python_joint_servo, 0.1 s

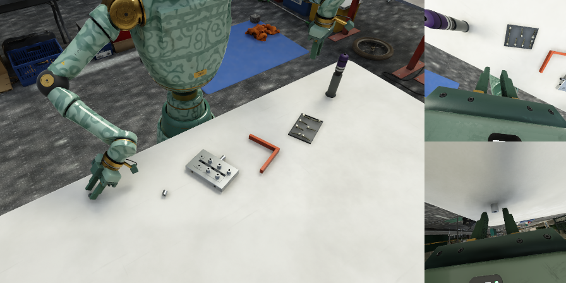R joints 19 66 -47 101 56 -112 -15, 346 -555 30, 0 -71 -70, 100 0 0, 32. L joints 58 69 -39 119 138 -139 113, 400 360 267, 0 0 -100, 30 -95 -1, 24. Torso joints 334. Base. Camera 1048 -539 911, -56 37 -74, 55 83 0
right.servo_j([0.332, 1.145, -0.814, 1.759, 0.982, -1.959, -0.255])
right.gripper.move(0.032)
left.servo_j([1.017, 1.201, -0.689, 2.070, 2.402, -2.423, 1.979])
left.gripper.move(0.024)
torso.move(0.334)
base.move(0.000, 0.000, 0.000)

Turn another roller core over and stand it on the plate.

right.servo_j([0.333, 1.137, -0.817, 1.748, 0.972, -1.950, -0.259])
